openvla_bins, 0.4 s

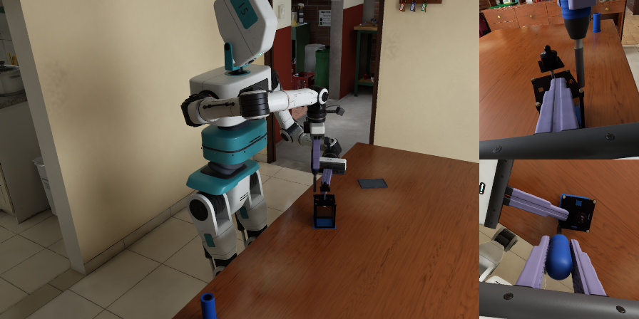R 281 12 1642, 5 91 42, -9 42 -90, 31. L 319 116 1686, -28 64 -71, -95 -8 30, 0. Base. Camera 1700, -5 -91 -41

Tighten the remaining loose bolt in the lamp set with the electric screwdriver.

128 130 129 128 128 128 43 128 128 128 128 128 128 0 128 128 128
